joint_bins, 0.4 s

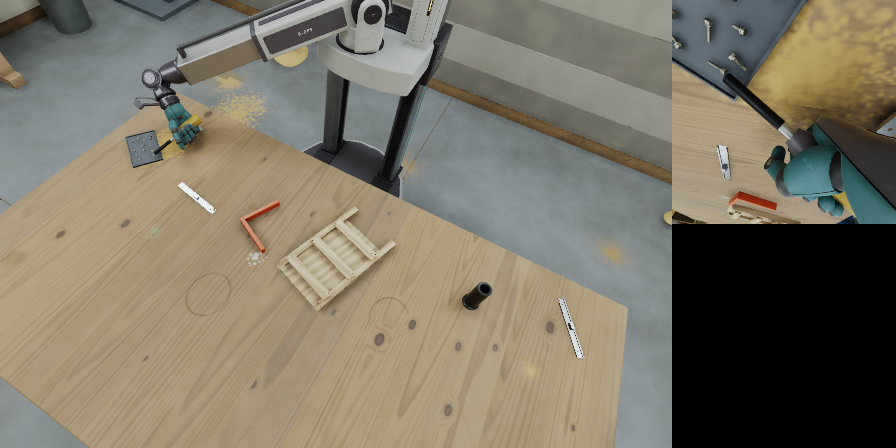R joints 50 70 237 49 -100 74, 585 -338 57, 53 85 4, -17 16 -97, 0, tips 36 64 103, 19 31 73, 5 28 74, -8 26 68, -20 27 69. Torso joints 660. Base. Camera 1126 452 943, -50 -21 -84, -49 87 7

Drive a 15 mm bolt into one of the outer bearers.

128 127 130 128 129 127 0 128 128 128 128 128 128 128 128 128 128 128 128 128 128 128 128 128 128 128
